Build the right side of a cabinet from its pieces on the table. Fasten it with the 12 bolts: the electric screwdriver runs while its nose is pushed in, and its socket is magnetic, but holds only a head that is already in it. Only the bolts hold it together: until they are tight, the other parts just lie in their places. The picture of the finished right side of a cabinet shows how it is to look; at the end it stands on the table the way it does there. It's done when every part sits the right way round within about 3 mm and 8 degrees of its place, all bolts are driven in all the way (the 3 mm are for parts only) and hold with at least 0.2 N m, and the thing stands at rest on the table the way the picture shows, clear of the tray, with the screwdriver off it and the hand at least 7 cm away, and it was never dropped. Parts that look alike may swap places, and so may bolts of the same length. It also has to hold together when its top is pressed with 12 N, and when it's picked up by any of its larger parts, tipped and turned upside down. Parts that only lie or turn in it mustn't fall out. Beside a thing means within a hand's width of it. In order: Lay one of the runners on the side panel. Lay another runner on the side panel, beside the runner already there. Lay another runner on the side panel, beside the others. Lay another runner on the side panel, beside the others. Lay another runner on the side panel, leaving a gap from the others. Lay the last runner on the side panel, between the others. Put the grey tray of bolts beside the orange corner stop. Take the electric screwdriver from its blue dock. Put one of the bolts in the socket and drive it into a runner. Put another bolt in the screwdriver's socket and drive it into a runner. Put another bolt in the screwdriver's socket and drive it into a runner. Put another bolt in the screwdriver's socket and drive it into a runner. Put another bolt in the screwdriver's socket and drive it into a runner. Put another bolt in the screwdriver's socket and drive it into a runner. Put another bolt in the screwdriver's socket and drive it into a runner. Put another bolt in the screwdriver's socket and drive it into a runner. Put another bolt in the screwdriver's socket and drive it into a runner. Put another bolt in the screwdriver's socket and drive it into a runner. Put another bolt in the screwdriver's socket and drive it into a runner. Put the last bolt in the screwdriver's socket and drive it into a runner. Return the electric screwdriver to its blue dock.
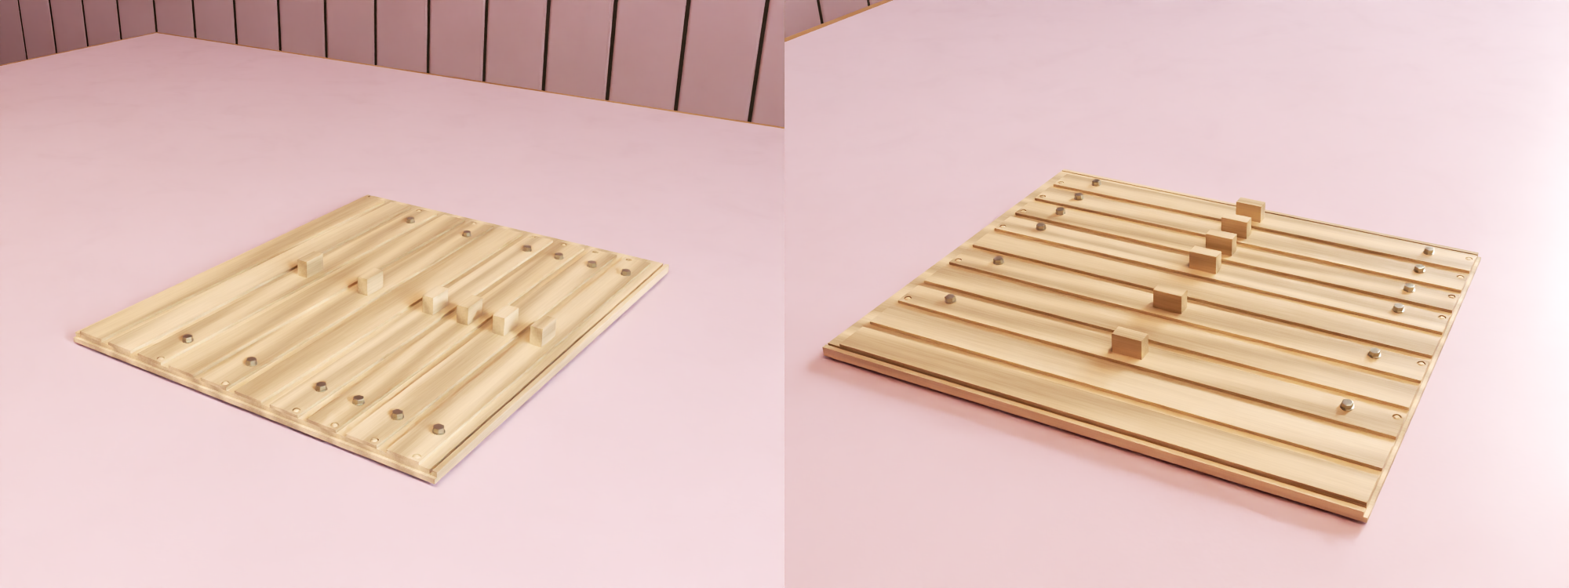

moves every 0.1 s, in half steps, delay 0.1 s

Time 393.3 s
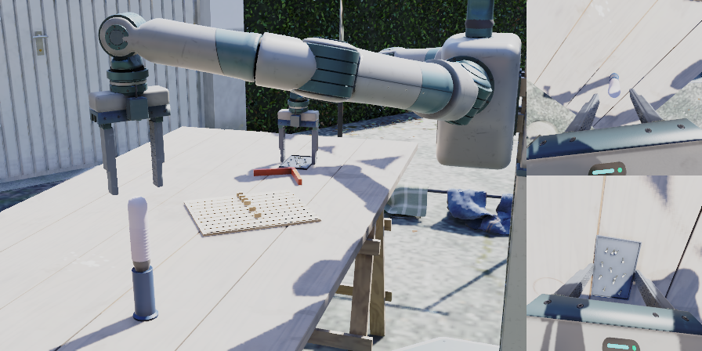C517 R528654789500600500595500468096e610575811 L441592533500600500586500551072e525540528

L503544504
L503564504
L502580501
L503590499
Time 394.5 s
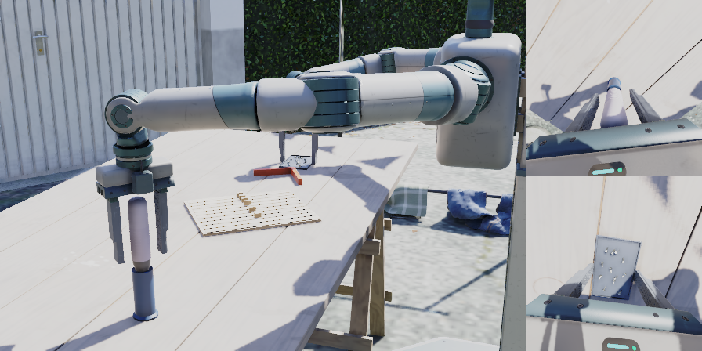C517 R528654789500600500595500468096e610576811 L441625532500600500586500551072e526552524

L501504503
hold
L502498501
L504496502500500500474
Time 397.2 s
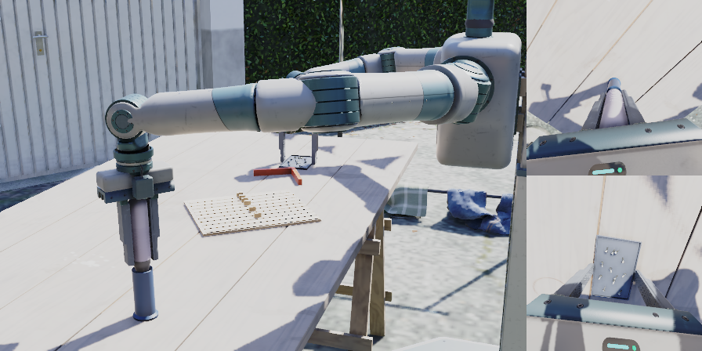C517 R528654789500600500595500468096e610575811 L441627533500600500586500551036e526552525

hold
hold
hold
hold
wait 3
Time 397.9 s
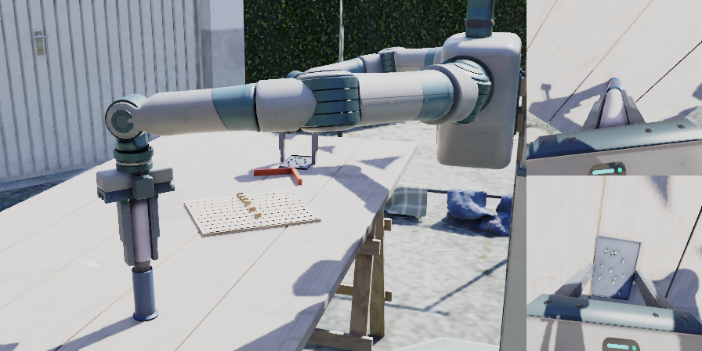C517 R528654789500600500595500468096e610575811 L441627533500600500586500551036e526552525

hold
hold
hold
hold
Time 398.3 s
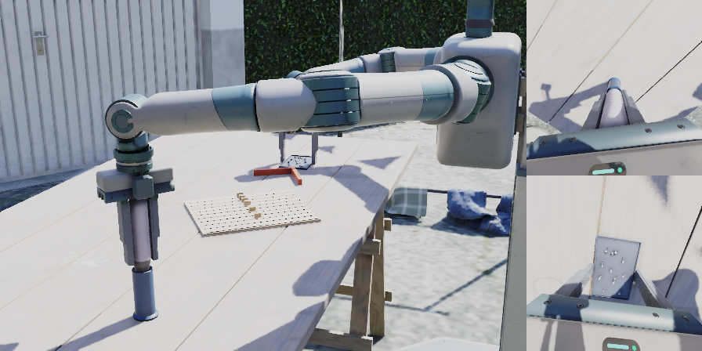C517 R528654789500600500595500468096e610575811 L441627533500600500586500551036e526552525

hold
hold
hold
hold
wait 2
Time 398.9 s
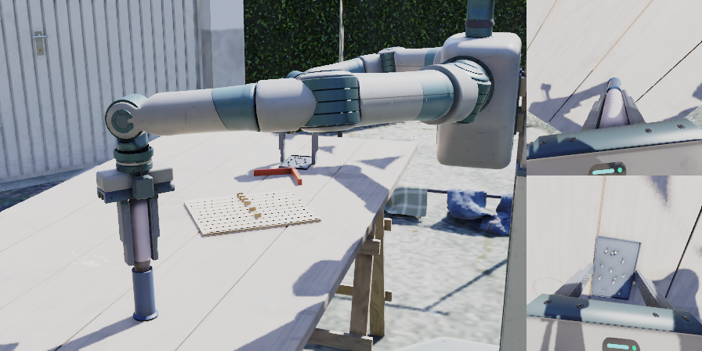C517 R528654789500600500595500468096e610575811 L441627533500600500586500551036e526552525

hold
hold
hold
hold
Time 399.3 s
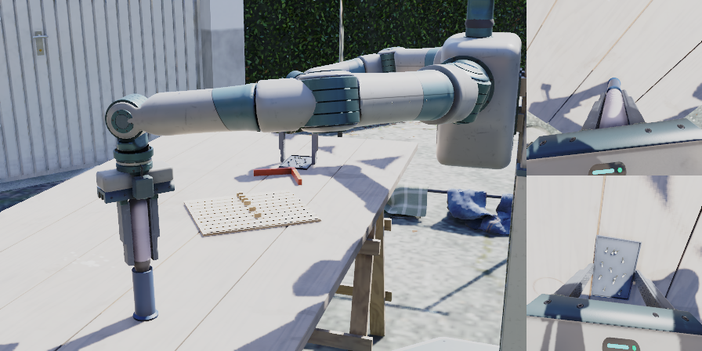C517 R528654789500600500595500468096e610575811 L441627533500600500586500551036e526552525

hold
hold
hold
R502502501499500502528 L504496502
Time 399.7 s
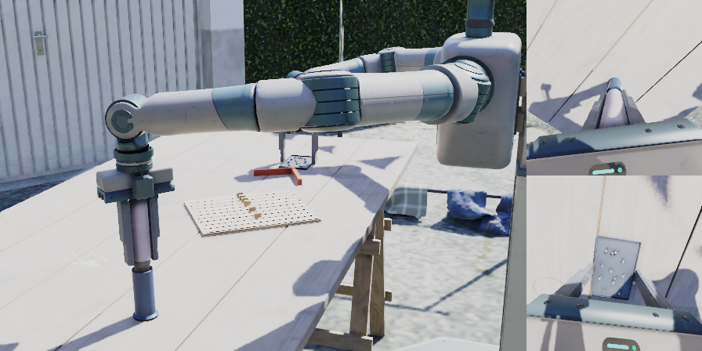C517 R528654789500600500595500468096e610575811 L441627533500600500586500551036e526552525

L504492502
L504482502
R504496502 L504464502
R504488502500500500500 L504440500
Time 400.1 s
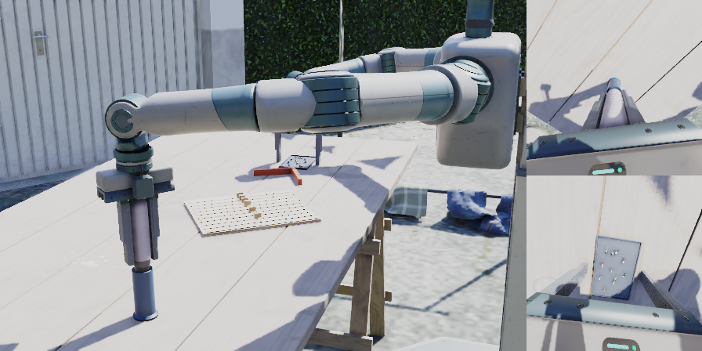C517 R528655789500600500595500468124e610576811 L441626533500600500586499551036e526552524

R503474499 L502416501
R502460496e492478498 L502400501
R498450490 L502390505
R497444487 L506390510
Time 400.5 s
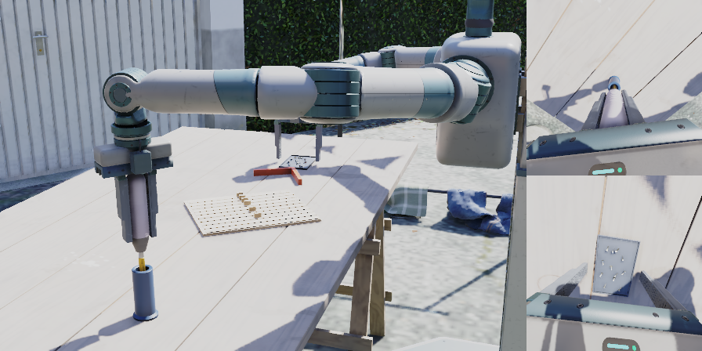C517 R528650789500600500595500468124e610574811 L441613533500600501586500551036e527548525

R499452484 L516406526
R498460486 L526426546
R500474491 L539452575
L548474597
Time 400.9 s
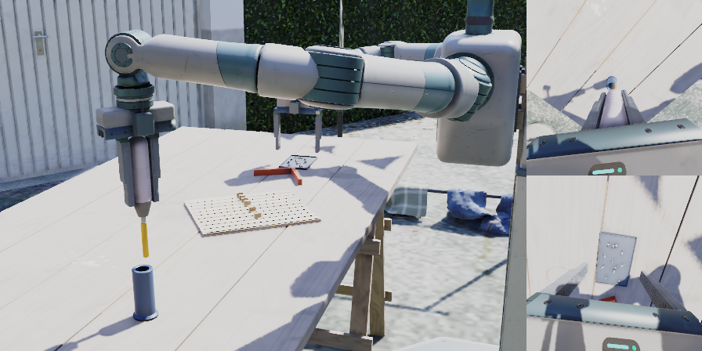C517 R527643786500600500595500468124e609570811 L444598537500600500586500551036e527542525

L555490614
L558498622
L558502625
L559502623e494492513
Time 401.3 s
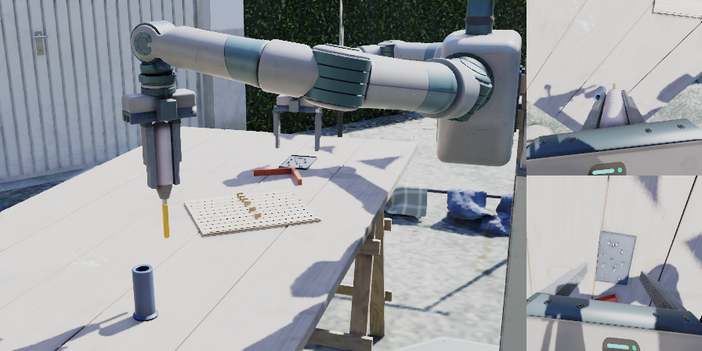C517 R527642786500600500595500468124e609569811 L452597556500600500586501551036e529542523

Re496500500 L559502623
L561500624e483484525
L558496627
L558494627
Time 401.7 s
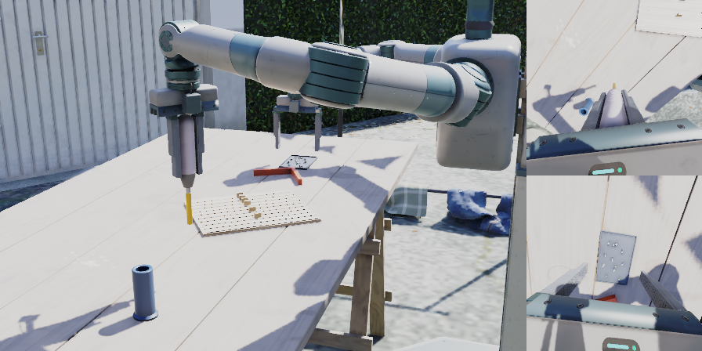C517 R527642786500600500595500468124e609569811 L461598577500600500586500551036e529541525

L559496628
L559496628e466474550
L562498627
L561500624
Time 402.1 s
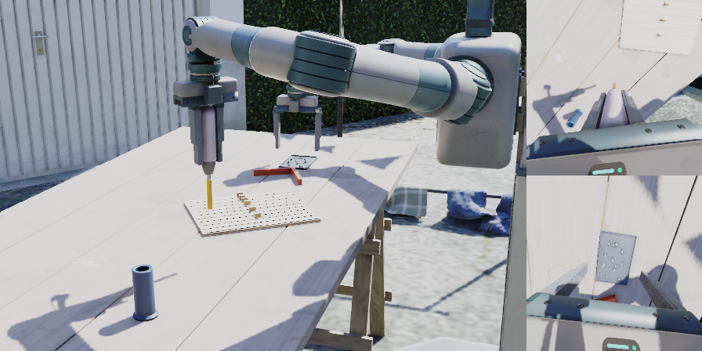C517 R527642786500600500595500468124e609568811 L470598598500600500586500551036e524537531

L561500624e462470568
L558500625
L558500625
L558502625e458470589
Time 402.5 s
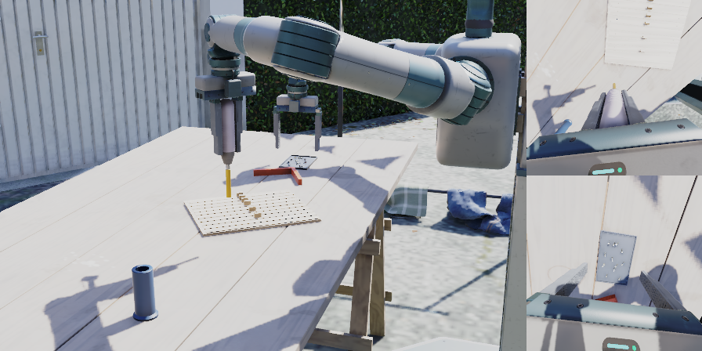C517 R527642786500600500595500468124e609569811 L479598619500600500586500551036e518532541

L558502625
L559502623
L561502624e466474604
R503498499 L562502622
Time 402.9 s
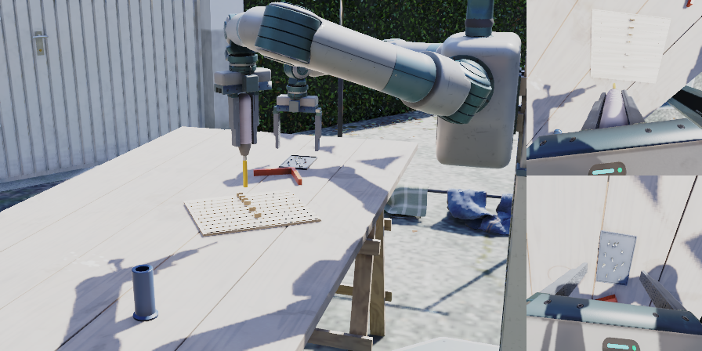C517 R527642786500600500595500468124e609568811 L489599640500600500586500551036e511527556

L564504623
L563504621
L561502620e483482619
L558498618
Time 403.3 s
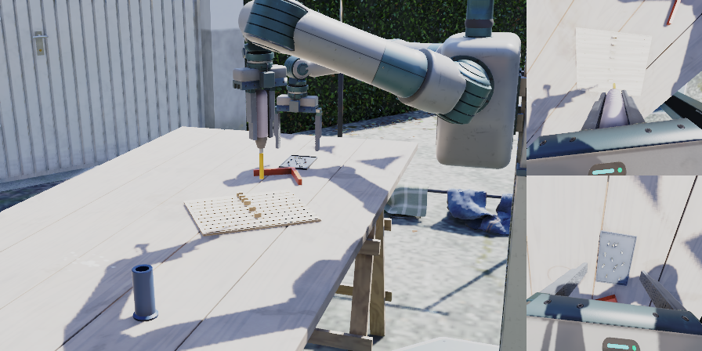C517 R527642786500600500595500468124e609568811 L499600661500600500586500551036e506523575

L557498620
L556498621
L556500617e503490624
L551498608
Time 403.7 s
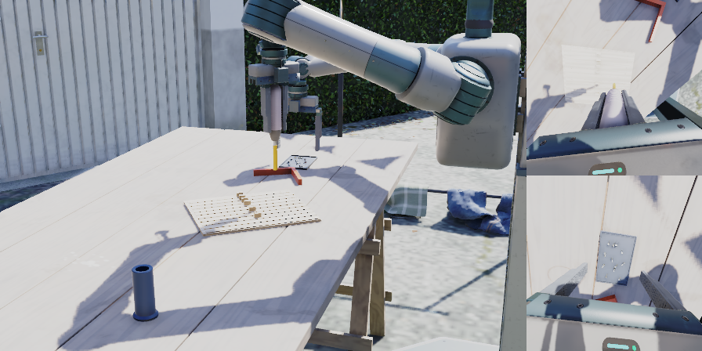C517 R527642786500600500595500468124e609569811 L508601682500600500586500551036e505520595

L542498586
L532498561
L517498533
hold
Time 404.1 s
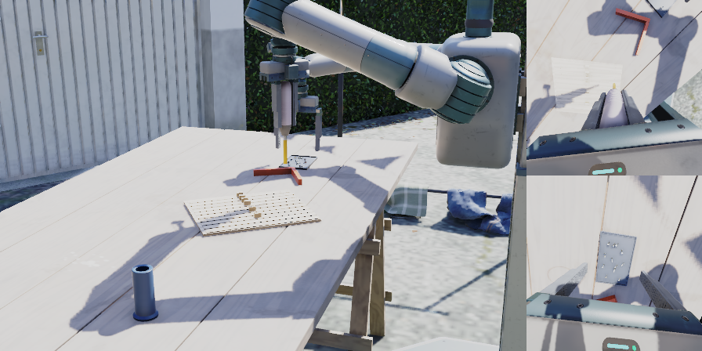C517 R528642787500600500595500468124e609568811 L514601697500600500586500551036e506519612

hold
hold
hold
hold
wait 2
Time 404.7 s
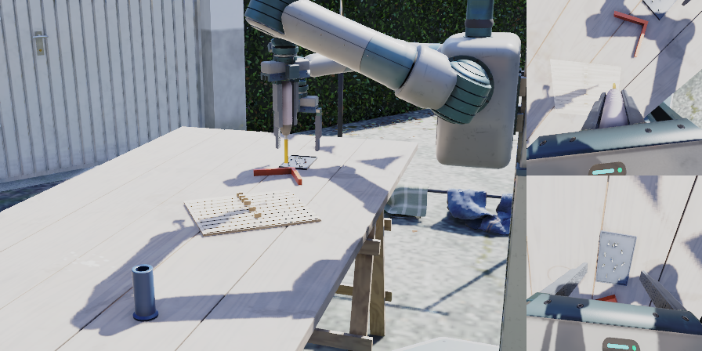C517 R527642786500600500595500468124e609568811 L515601698500600500586500551036e506519614

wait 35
R501498498500502500460
R501498498501516498460
R499498497503534499460
R498500495505562498460
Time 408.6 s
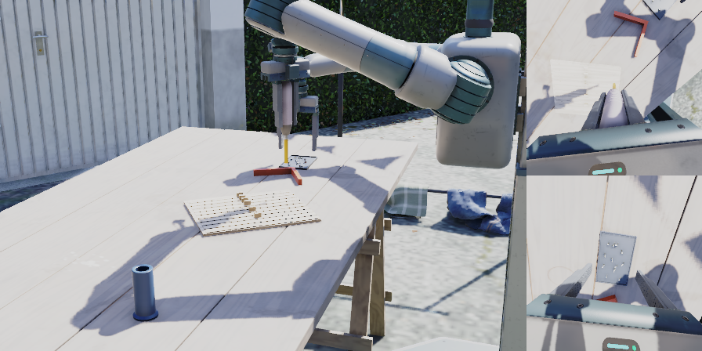C517 R527642787500600500594500466088e609568811 L515601698500600500586500551036e506519614

R496502494510586498460
R495504493512604499460
R495504493513616500460
R495504493513620502500
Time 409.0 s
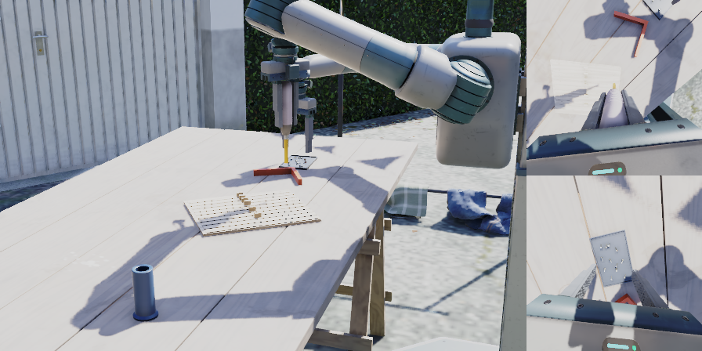C517 R527643786502600504571501429084e606569810 L515601698500600500586500551036e506519614

R496502491514622503460
R495502493515622505464e467506486
R495502493517624506500
R495504493518624509500
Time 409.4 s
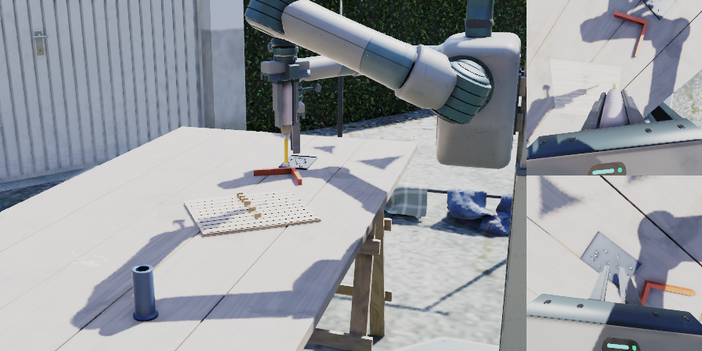C517 R526644785505599509508509401008e602571808 L515601698500600500586500551036e506519614

R495504493520622510500
R495504493521622512500e469508482
R495504493522622513500
R493502492523622516500
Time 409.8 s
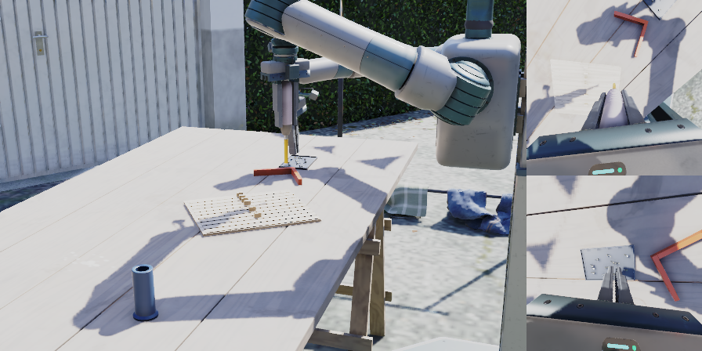C517 R524645784509598515440517422006e597572806 L515601698500600500586500551036e506519614

R496506491523620516500
R495504493524620519500e470514483
R496504494525618521500
R496506494525612521500
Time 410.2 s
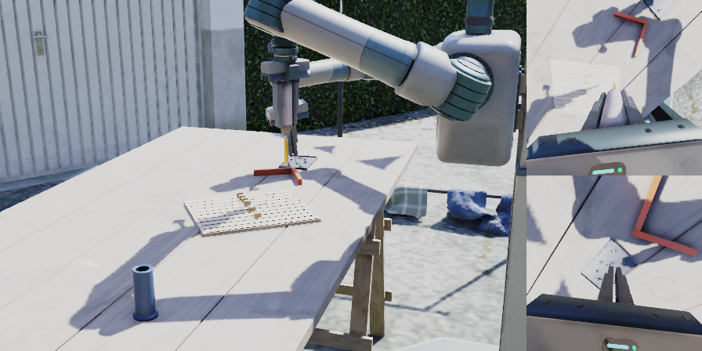C517 R523646784513597521403516483006e593574803 L515602698500600500586500551036e506518614

R497506492523598521500
R499510493517574515500
R498514495513550511500
R499512497
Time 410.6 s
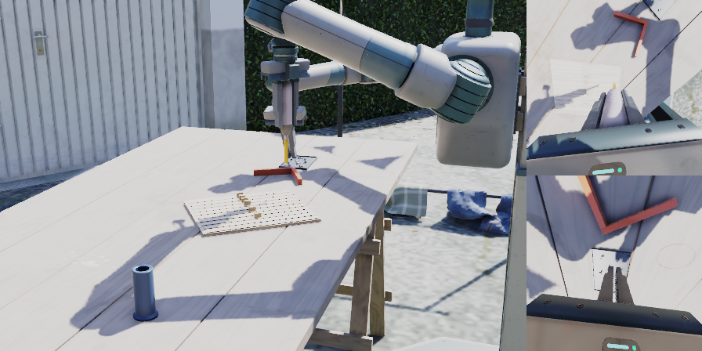C517 R523647783515596525409503542006e590577801 L515601698500600500586500551036e506519614

R501510498504512502500
R503506499e495500497
R503504499
R501500498
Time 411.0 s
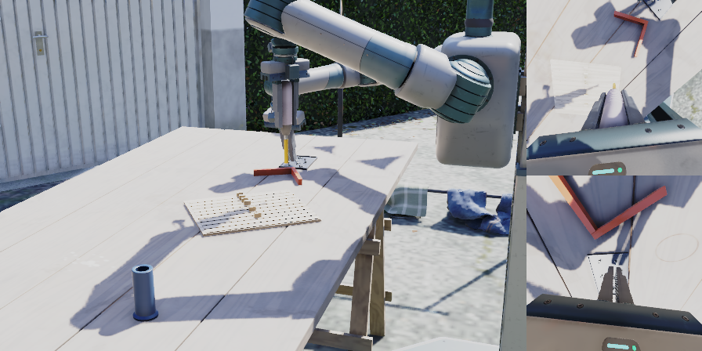C517 R522650783516595526415500553006e589579800 L515601698500600500586500551036e506519614

hold
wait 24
R501500498
R499502497
R500506496
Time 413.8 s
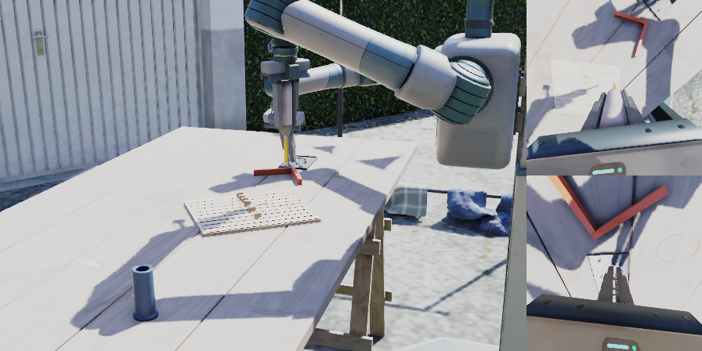C517 R522650783516595526415500552006e589578800 L515601698500600500586500551036e506519614

R500506496
R500508496
R499508497
R501508498
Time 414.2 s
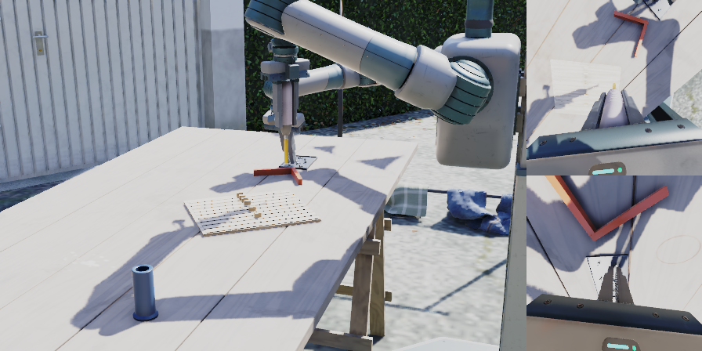C517 R522652782516595526415500552006e588579800 L515601698500600500586500551036e506519614

R501504498
R501502498
hold
hold
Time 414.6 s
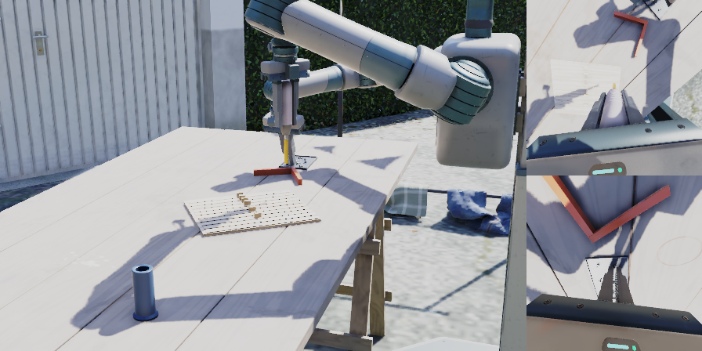C517 R522653782516595526415500552006e588580800 L515601698500600500586500551036e506519614

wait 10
R502498496500500500504
R502498496500500500504
R502498496500500500497
hold
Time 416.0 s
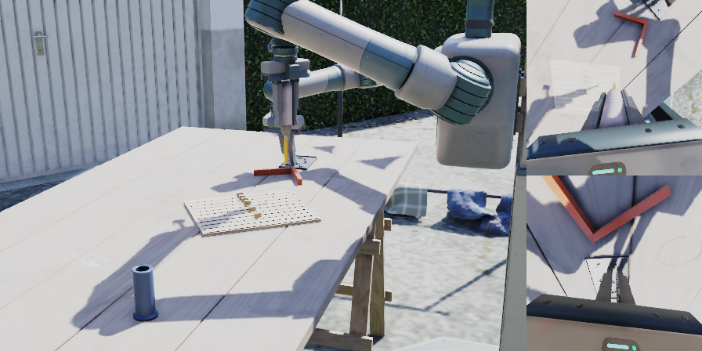C517 R522653782516595526415500552009e588580800 L515601698500600500586500551036e506519614

R501498498500500500495
hold
hold
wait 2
R501496498
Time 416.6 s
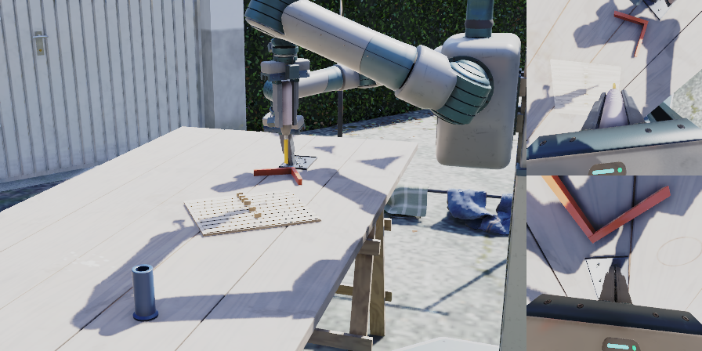C517 R522653782517595526415500552002e588580800 L515601698500600500586500551036e506519614

R501494498
R503488499
R503484499
R503480499
R501480498
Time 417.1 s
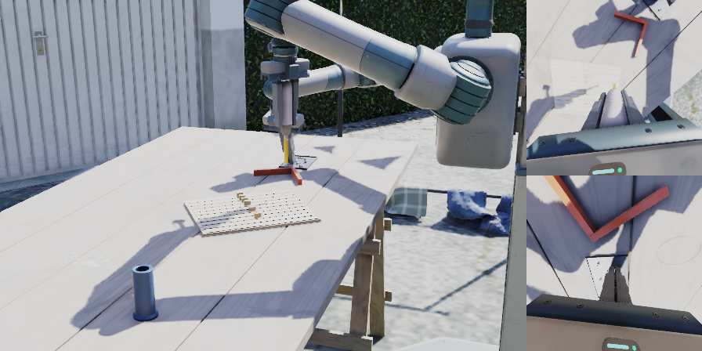C517 R522652782516595526415500552002e588579800 L515601698500600500586500551036e506519614

R501484498
hold
R502494496
hold
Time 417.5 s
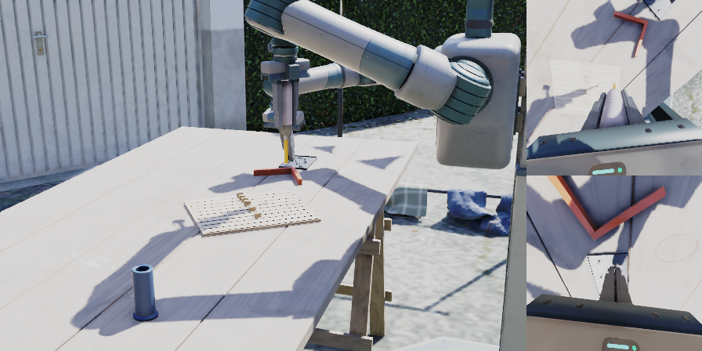C517 R522650782517595526415500552002e588578800 L515601698500600500586500551036e506519614

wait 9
R501494498 L506496501
R501488498 L518496513
R502480496497498501500 L536496531
R506472487490494497500 L562494555
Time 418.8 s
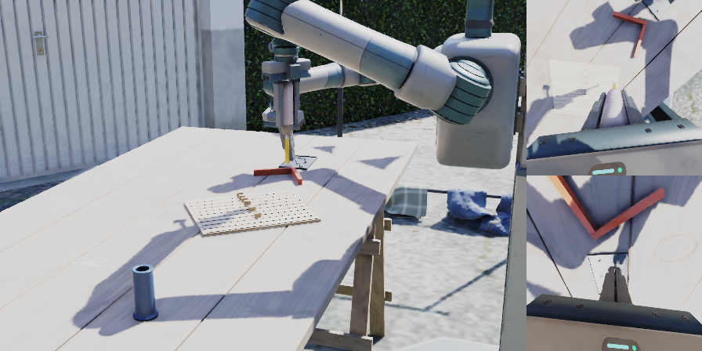C517 R522649782517595526415500552002e588578800 L516601699500600500586499551036e506519615

R512470475477488493500 L583494575
R522474455457482488500 L595494587e535488605
R529482441441474484500 L595494592
R536490428428468484500 L591494590
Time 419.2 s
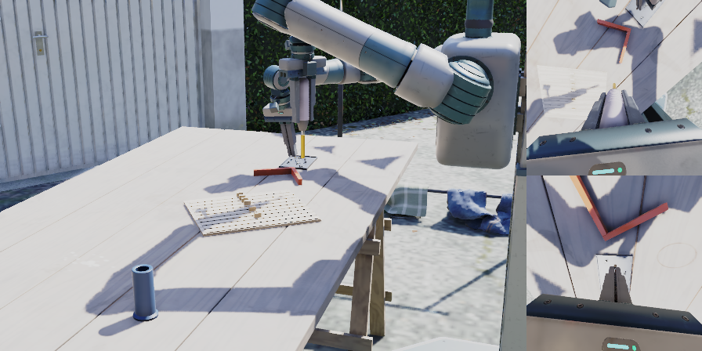C517 R524645778520597513411512545002e589577801 L529601712500600500586500551036e510517628

R535492421419466487500 L587496581
R535492417415466491500 L573500565
R535490417412468497500 L555504547
R535488417411470503500 L531508527
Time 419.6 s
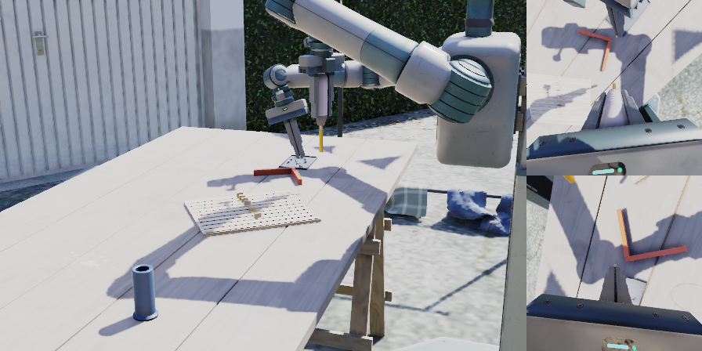C517 R530644765529592473407533515002e593581802 L543601726500600500586500551036e517516645

R534486419411472507500e523560498 L513508511
R533484420412476515500 L502506501
R532484422413480517500
R531482424413484522500
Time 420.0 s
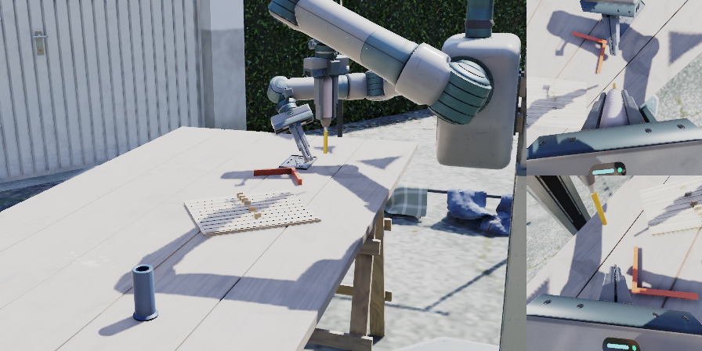C517 R536642752533569435406528483002e598591803 L545604728500600500586500551036e519518649

R533484425420488523500
R531486424432492520500
R530488426451496514500
R526490430471498508500 L502496496
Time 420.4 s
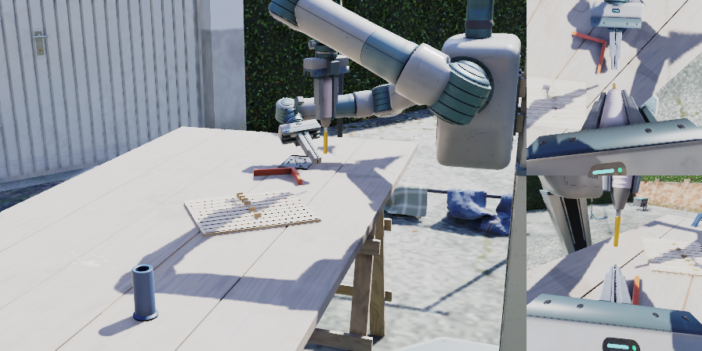C517 R541640739531538413405505468002e604604801 L545604728500600500586500551036e519518649

R522492442487500505500
R515494456495500502500
R511498470
R506498483
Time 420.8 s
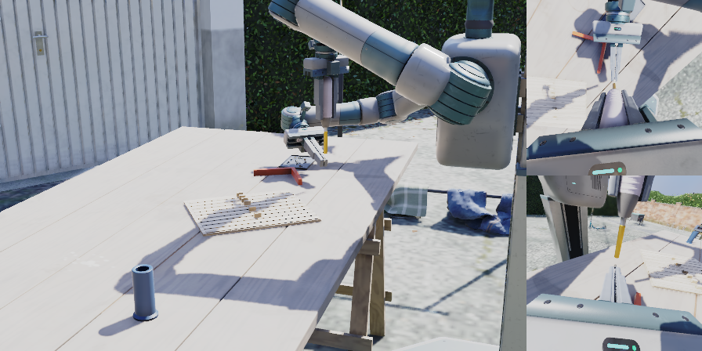C517 R544639730531531410405500467002e608610800 L545604728500600500586500551036e519518649

R504498488
R503498495
hold
hold
hold
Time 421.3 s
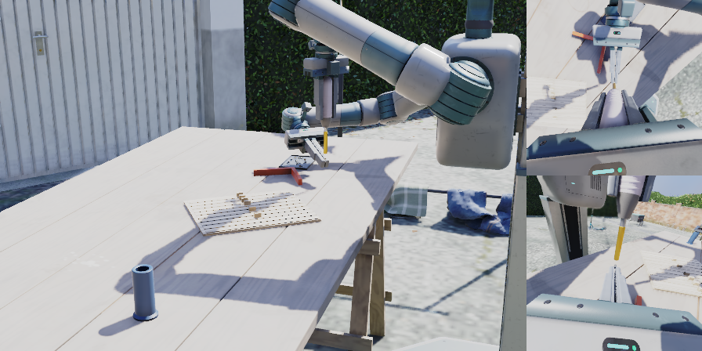C517 R545639729531531410405500467002e608611800 L545604728500600500586500551036e519518649

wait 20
L502498496
L502504496
R502496501 L502510496
L502516496
R499498502 L502516496e498506508
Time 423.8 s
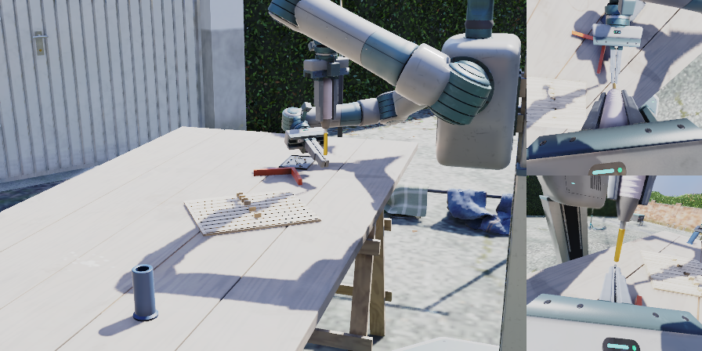C517 R545639729531531410405500467002e608611800 L545605728500600500586500551036e519519649

L504512497
L503506499
R502498496 L501502498
hold
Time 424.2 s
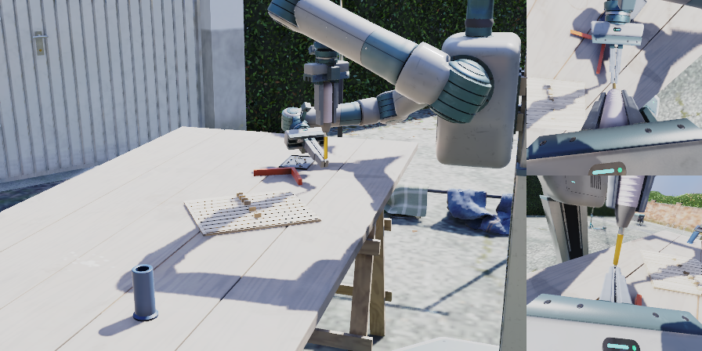C517 R545639729531531410405500467002e608610799 L545607728500600500586500551036e519519650

L499500497
R501494498
hold
hold
hold
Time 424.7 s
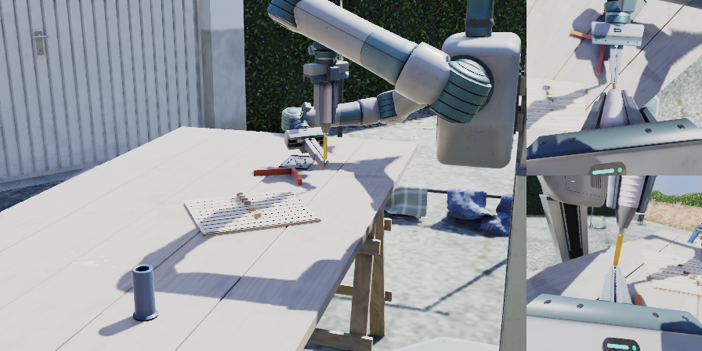C517 R545639729531531410405500467002e608610800 L545608728500600501586499551036e519519650

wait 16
R502494496
hold
hold
hold
R502496496
R503496495
hold
